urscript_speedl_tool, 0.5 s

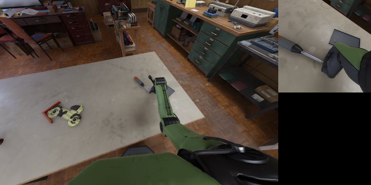R 102 675 486, -50 86 -6, 67 43 60, 0, tips 18 41 106, 19 54 108, 7 45 65, -11 43 57. Base. Head -5 54. Camera 1446, 0 81 59, 100 0 0

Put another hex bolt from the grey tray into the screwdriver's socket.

speedl(in_tool([0.010, 0.001, 0.004, -0.01, 0.02, -0.03]), a=5)
rq_move(255)
set_thumb([0.000, 0.000, 0.000])
set_index([0.002, -0.001, -0.002])
set_middle([0.000, 0.000, 0.000])
set_ring([0.000, 0.000, 0.000])
set_base([0.000, 0.000, 0.000])
set_head([0.00, 0.00])
